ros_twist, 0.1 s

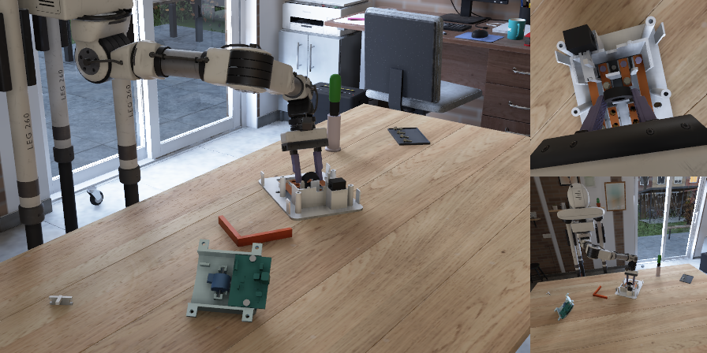R 560 362 49, 32 -21 -92, -54 -84 1, 45. Base. Camera 1574 -1134 779, -57 73 -37, 79 61 0

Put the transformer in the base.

twist: {linear: {x: 0.008, y: -0.001, z: -0.007}, angular: {x: -0.04, y: -0.08, z: 0.00}}
gripper: {position: 0.035}
cmd_vel: {linear: {x: 0.000, y: 0.000}, angular: {z: 0.00}}
